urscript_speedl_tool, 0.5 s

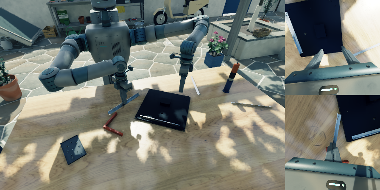R -130 645 707, 0 100 0, 70 0 -71, 1. L 240 603 793, 2 100 0, 34 -1 94, 80. Base. Camera 743, -2 64 76, 100 3 0

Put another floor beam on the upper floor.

speedl(in_tool([0.192, 0.091, 0.012, 0.01, 0.01, -0.54]), a=5) # right
rq_move(255) # right
speedl(in_tool([0.000, 0.000, 0.000, 0.00, 0.00, 0.00]), a=5) # left
rq_move(96) # left
set_base([0.000, 0.000, 0.000])
